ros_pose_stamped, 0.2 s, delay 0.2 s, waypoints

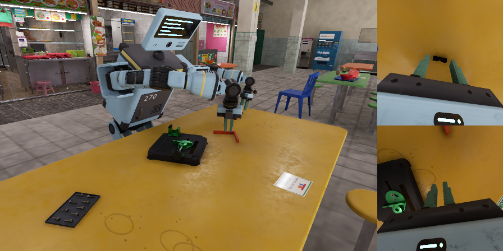R 630 -28 128, -7 15 -99, 91 42 0, 15. L 383 663 40, -9 -14 -99, 82 -57 1, 50. Base. Camera 1120 -975 529, -57 74 -35, 78 62 3
right_pose: {position: {x: 0.6298, y: -0.0277, z: 0.1281}, orientation: {x: -0.537, y: -0.839, z: -0.046, w: 0.069}}
right_gripper: {position: 0.0151}
left_pose: {position: {x: 0.3828, y: 0.6629, z: 0.0404}, orientation: {x: 0.884, y: 0.460, z: -0.075, w: 0.042}}
left_gripper: {position: 0.0498}
base: {forward: 0.0000, left: 0.0000, turn_left: 0.000}

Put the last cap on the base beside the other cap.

right_pose: {position: {x: 0.6297, y: -0.0282, z: 0.1286}, orientation: {x: -0.540, y: -0.837, z: -0.051, w: 0.074}}
left_pose: {position: {x: 0.3815, y: 0.6580, z: 0.0152}, orientation: {x: 0.883, y: 0.461, z: -0.073, w: 0.042}}
base: {forward: 0.0003, left: 0.0005, turn_left: 0.000}
